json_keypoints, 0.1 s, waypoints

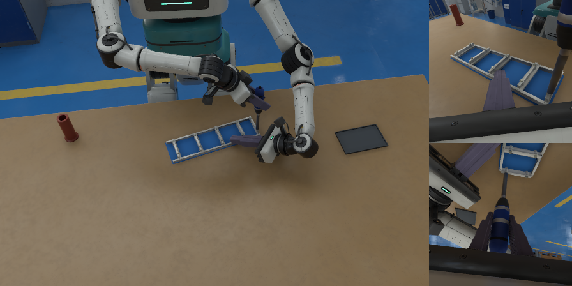R 394 263 909, -22 60 -77, -94 -34 0, 30. L 445 170 786, -44 -80 -40, -87 49 -1, 0. Base. Camera 1350 150 1920, -62 -3 -78, 1 100 -5
{"right": {"points": [419.7, 191.1, 1001.8, 417.3, 271.4, 909.1, 370.0, 254.3, 909.2]}, "left": {"points": [498.7, 266.3, 834.0, 436.6, 174.8, 786.4, 454.1, 165.1, 786.5]}, "base": [0.0, 0.0, 0.000]}

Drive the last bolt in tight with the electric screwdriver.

{"right": {"points": [419.4, 191.2, 997.0, 402.7, 266.3, 904.3, 383.8, 259.5, 904.4]}, "left": {"points": [497.0, 267.6, 830.7, 436.2, 175.9, 781.9, 453.9, 166.4, 781.9]}, "base": [0.3, 0.5, 0.000]}
